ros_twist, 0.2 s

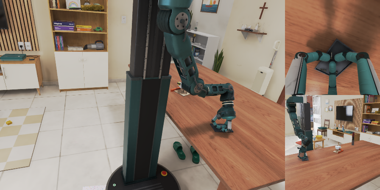R 102 414 4, 0 0 -100, -98 17 0, 14, tips 0 -16 136, 13 8 136, -13 8 136. Base. Camera 772 -365 627, -84 32 -44, 32 94 8

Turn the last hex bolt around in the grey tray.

twist: {linear: {x: -0.007, y: 0.001, z: -0.005}, angular: {x: 0.00, y: 0.00, z: 0.00}}
gripper: {position: 0.014}
thumb: {thumb_x: 0.000, thumb_y: 0.000, thumb_z: 0.000}
index: {index_x: 0.000, index_y: 0.000, index_z: 0.000}
middle: {middle_x: 0.000, middle_y: 0.000, middle_z: 0.000}
cmd_vel: {linear: {x: 0.000, y: 0.000}, angular: {z: 0.00}}
